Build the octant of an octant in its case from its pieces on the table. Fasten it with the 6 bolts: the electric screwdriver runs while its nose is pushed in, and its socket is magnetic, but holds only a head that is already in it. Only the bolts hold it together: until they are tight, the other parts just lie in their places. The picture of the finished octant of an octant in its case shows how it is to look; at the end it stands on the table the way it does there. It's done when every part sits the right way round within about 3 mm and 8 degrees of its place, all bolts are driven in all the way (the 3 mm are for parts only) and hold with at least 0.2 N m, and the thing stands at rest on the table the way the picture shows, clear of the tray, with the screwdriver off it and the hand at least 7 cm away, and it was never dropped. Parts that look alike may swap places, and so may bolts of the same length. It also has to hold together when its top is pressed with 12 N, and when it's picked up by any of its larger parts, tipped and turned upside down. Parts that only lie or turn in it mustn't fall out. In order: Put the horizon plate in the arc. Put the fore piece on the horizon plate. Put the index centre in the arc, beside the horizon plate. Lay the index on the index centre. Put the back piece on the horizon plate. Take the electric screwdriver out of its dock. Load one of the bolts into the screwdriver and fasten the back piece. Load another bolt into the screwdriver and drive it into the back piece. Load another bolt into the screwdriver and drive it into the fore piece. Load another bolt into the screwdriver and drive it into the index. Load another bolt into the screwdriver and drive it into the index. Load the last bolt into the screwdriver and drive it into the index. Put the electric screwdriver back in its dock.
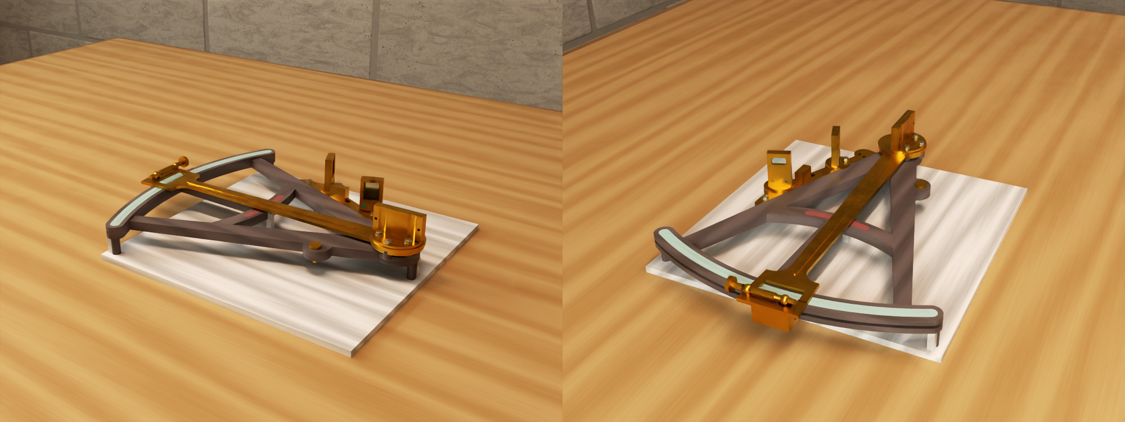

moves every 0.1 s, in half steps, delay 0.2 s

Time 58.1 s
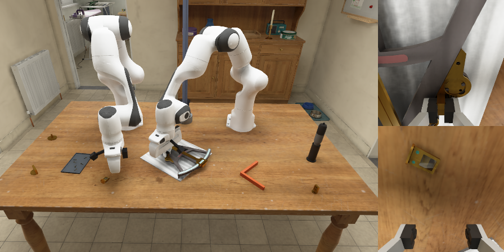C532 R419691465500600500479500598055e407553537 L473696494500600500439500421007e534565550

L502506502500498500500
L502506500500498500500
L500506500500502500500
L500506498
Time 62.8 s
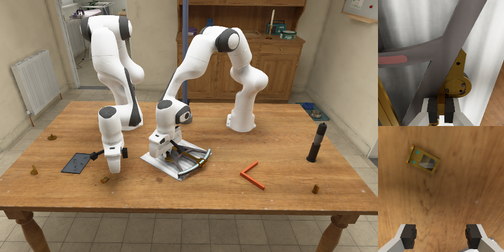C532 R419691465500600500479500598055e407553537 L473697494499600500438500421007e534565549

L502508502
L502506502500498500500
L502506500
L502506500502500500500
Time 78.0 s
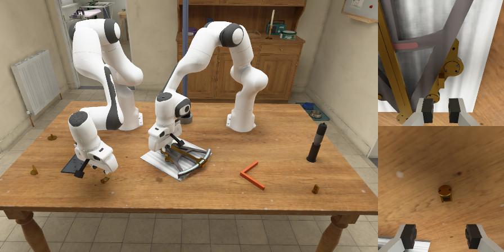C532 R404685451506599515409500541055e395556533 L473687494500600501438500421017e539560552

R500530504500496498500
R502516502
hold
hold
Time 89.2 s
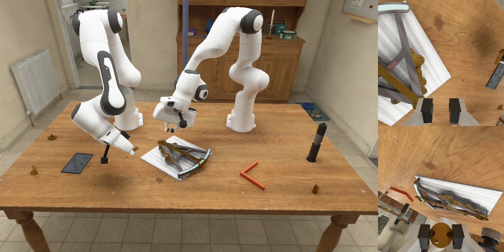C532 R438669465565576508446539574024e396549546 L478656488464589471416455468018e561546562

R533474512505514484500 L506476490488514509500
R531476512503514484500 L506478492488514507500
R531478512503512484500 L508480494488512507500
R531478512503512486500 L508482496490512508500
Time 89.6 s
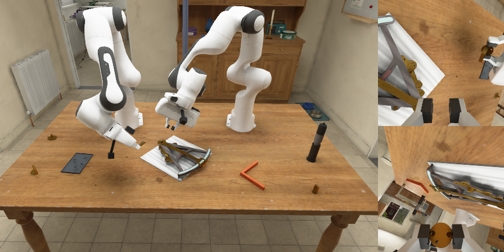C532 R445663467575567502460542581024e400546550 L479651486453582468417447483018e563545562

R531478512503512486500 L506482496492514508500
R531476512503514484500 L506480494490516508504
R537472514505516480500 L506474492485520511500
R543468514505518478500 L506464490481524515500
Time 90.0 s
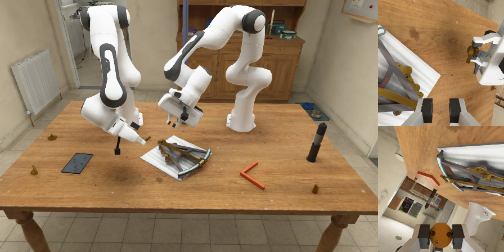C532 R452659470581558495473545585024e403545555 L480646485445576466420441496018e565544563

R541468514505518480500 L501464486479526517497
R531472512503516484500 L483478481481526515500
R524480509503510488500 L469494474483522513500
R512490505 L469508480492514508500
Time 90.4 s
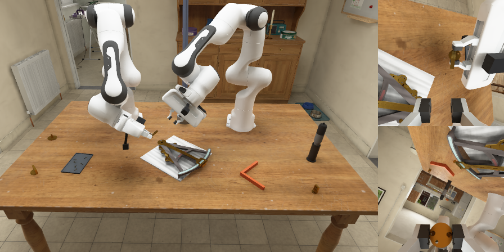C532 R460652473587546486491544589024e408543561 L481639483433566466427434518022e568543567

L479514487
L488510495
hold
R500500500
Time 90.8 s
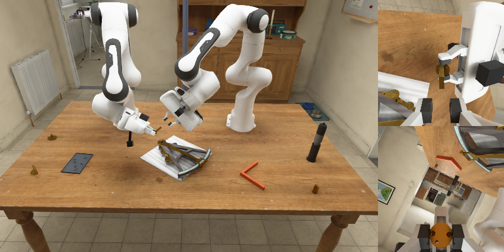C532 R464650474589542482497544590024e411542564 L475640479425559469433432531019e567544561

hold
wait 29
L492504498
L480512491502498502500e496510466
L473518489
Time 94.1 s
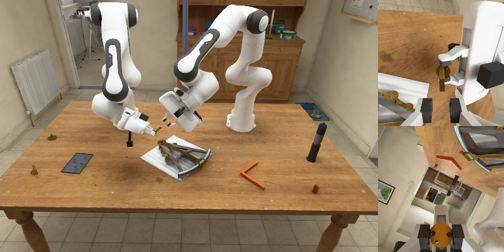C532 R463650474589542483497544590024e411542564 L475640479425559469433432530019e566545560

L475518487
L476516491
L480516491502500500500
L482512495
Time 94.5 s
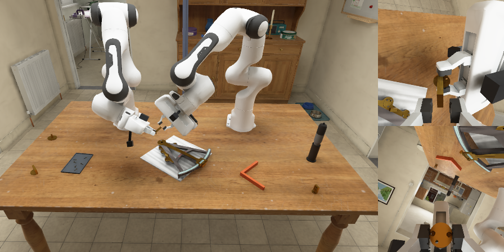C532 R464650474589542483497544590024e411542564 L469644476425559469434431529019e565547553

L490508496
L494504498
hold
hold
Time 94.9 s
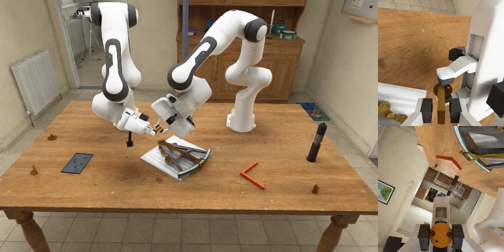C532 R463650474589542483497544590024e411542564 L467646475425559470434431529019e563550548

hold
hold
hold
L500500500500500500487
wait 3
L500500500
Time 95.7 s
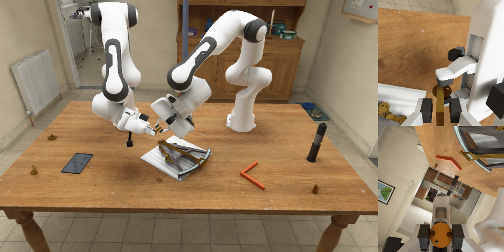C532 R463650474589542483497544590024e411542564 L466646475425559469434431529013e563550548

hold
L500500500500500500497
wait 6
R500500500500500500514
R500500500500500500513
hold
hold
hold
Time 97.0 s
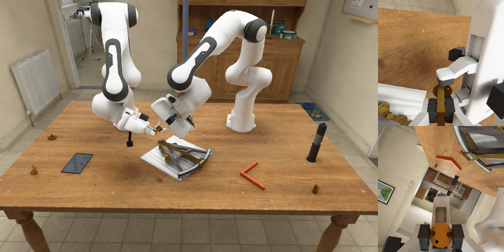C532 R463650474589542483497543590028e411542564 L466646475425559469434431529007e563550548

hold
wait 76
R496498502
R480490505
R460480508502504500505 L504498502498502500500
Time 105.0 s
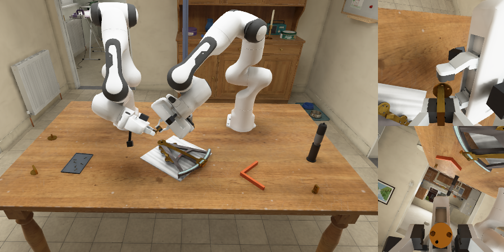C532 R463650474589542483497544590037e411542564 L466646475425559469434431529007e563550548

R435470511510512498500 L517490513498506496500
R419464512520522499511 L529490523494514492500
R411460512528532501500 L519508529491530482500
R409458510536540502509 L505532530487544473500
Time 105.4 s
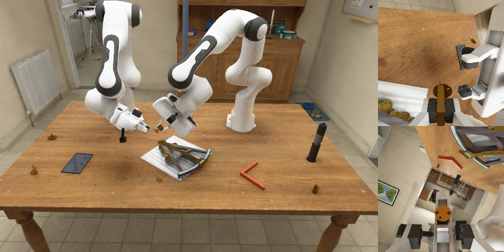C532 R453645476588543479503539592049e414541571 L469645477425560471433432532007e564549550

R406458507538542500500e549512570 L495540530485550469500
R402458507538544500504 L494538532483550469500
R397462511540544502500 L494540532483550469500
R399462513540544502505 L494544532483552469500
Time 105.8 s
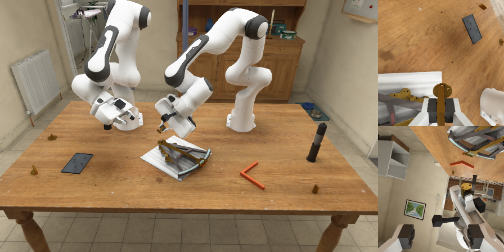C532 R434636478580550467530515594063e423543587 L470651483432572488437449558007e565548552

R401468517538544502500 L495546530485550469500
R405472523538544502505e539518522 L497544530483550469500
R404476531540544502500 L497542530483550469500
R404480537540544502504 L497540528483550471500
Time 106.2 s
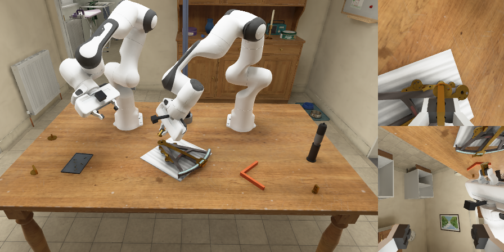C532 R413629481568561459559489580073e431546596 L468660490448585502454470584007e562549550

R404488543538544502500e534514496 L495540528485550471500
R404492547538542502503 L497540528485550469500
R407496554540542502500 L497538528483550469500
R409500558540542502500e521506473 L497542528483550469500
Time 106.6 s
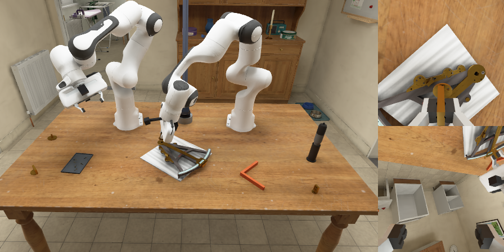C532 R393625490554573458581470551080e439550598 L468669496470595507484488598007e558552548

R411504560538540502500 L497546526485548471500
R409506560538540502500 L497552522487542473500
R409504560538540502500e494492452 L499556516491528484500
R409502560538540502500 L502556510496514492500
